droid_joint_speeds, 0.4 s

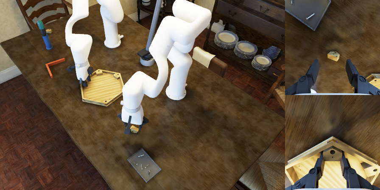R joints 4 18 29 132 -16 34 100, 440 -85 42, 0 -1 -100, -82 -57 0, 39. L joints 12 -3 -21 143 -2 40 28, 449 388 104, 0 0 -100, 58 -82 -1, 66. Camera 828 886 1084, -42 -48 -77, -75 66 0

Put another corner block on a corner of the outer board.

[-0.01, 0.02, -0.02, 0.00, -0.02, -0.02, -0.02, 0.68, 0.00, 0.00, 0.00, 0.00, 0.00, 0.00, 0.00, 0.26]
